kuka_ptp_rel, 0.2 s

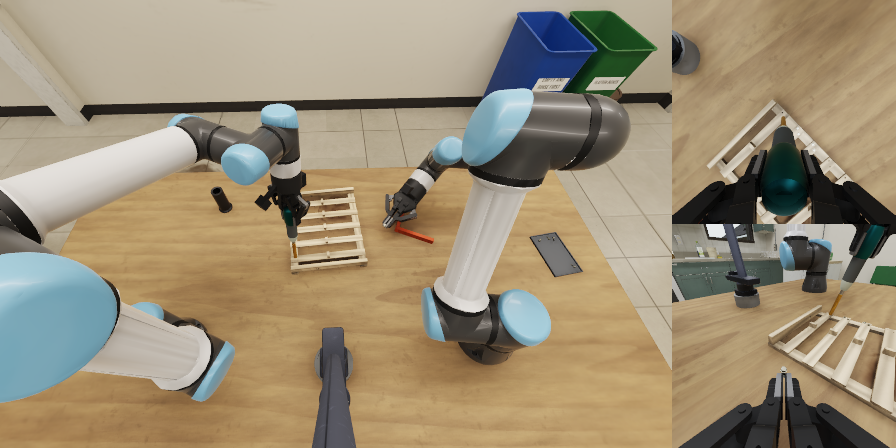R joints -7 27 112 77 56 17, 411 -194 64, -65 65 -39, 71 71 0, 2. L joints 26 -1 112 99 86 -14, 358 108 191, -23 4 -97, 63 77 -12, 37. Camera -91 -2 850, 53 -2 -85, -3 -100 0

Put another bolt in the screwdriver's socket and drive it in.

R: GRIP(0.0)
L: PTP_REL {A1 -1.51, A2 4.16, A3 -4.09, A4 -4.62, A5 -1.38, A6 -1.42}
L: GRIP(27.3)
